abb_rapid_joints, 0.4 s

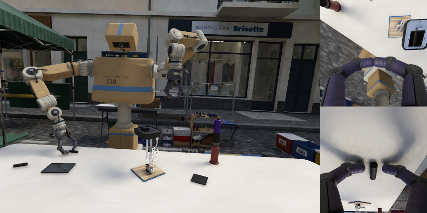R joints 74 48 -124 105 -25 -8 -35, 307 -224 3, 6 41 -91, -99 15 0, 28, tips 0 -23 130, 0 22 131. L joints 142 44 -129 114 -75 31 -79, 350 338 333, 0 0 -100, 63 -78 0, 0, tips 0 7 129, 0 -6 129. Torso joints 540. Base. Camera 1157 299 409, -99 -3 -14, -4 100 4
T_ROB_R: MoveAbsJ [74.3,48.2,-124.3,104.7,-25.0,-8.1,-35.5], vmax, fine, tool0;
T_ROB_R: g_MoveTo 28.0;
T_ROB_R: Set_thumb [0.0,-22.5,130.2];
T_ROB_R: Set_index [0.0,22.1,130.8];
T_ROB_L: MoveAbsJ [142.0,43.9,-129.5,114.2,-75.5,31.1,-79.1], vmax, fine, tool0;
T_ROB_L: g_MoveTo 0.0;
T_ROB_L: Set_thumb [0.0,6.6,129.1];
T_ROB_L: Set_index [0.0,-5.6,129.4];
Set_torso [539.5];
Set_base [0.0,0.0,0.0];

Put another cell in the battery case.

T_ROB_R: MoveAbsJ [73.7,47.8,-124.2,104.0,-24.7,-8.1,-35.7], vmax, fine, tool0;
T_ROB_R: g_MoveTo 28.1;
T_ROB_R: Set_thumb [0.0,-23.4,130.3];
T_ROB_R: Set_index [0.0,22.1,131.0];
T_ROB_L: MoveAbsJ [141.9,43.9,-129.5,114.1,-75.5,31.1,-79.1], vmax, fine, tool0;
T_ROB_L: Set_thumb [0.0,3.0,127.1];
T_ROB_L: Set_index [0.0,-0.6,126.7];
Set_base [0.0,-0.2,0.0];
